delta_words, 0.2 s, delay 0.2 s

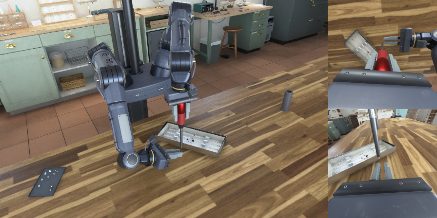R 22 684 742, 84 31 45, 47 0 -88, 11. L 37 512 760, -1 100 1, -95 -1 -32, 35. Base. Camera 742, -3 53 85, 100 6 0

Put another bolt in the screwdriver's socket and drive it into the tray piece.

R left 37 up 2 near 5 tipnear 2 cw 7 tipleft 5 open 3 L right 39 down 8 away 85 tipaway 0 close 10 B500500500
